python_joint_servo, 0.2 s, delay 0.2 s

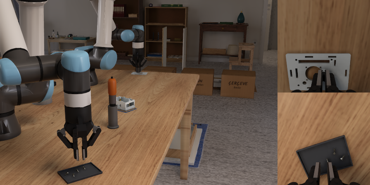R joints -43 11 121 132 90 17, 496 -641 76, 0 1 -100, -87 -50 0, 12. L joints -73 8 134 142 90 -159, 299 770 32, 0 1 -100, -100 -8 0, 4. Camera 910 -1527 524, -25 93 -27, 97 26 0
right.servo_j([-0.754, 0.191, 2.119, 2.311, 1.573, 0.295])
right.gripper.move(0.012)
left.servo_j([-1.282, 0.144, 2.343, 2.485, 1.572, -2.772])
left.gripper.move(0.004)

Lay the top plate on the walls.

left.servo_j([-1.267, 0.057, 2.334, 2.390, 1.572, -2.722])
left.gripper.move(0.000)
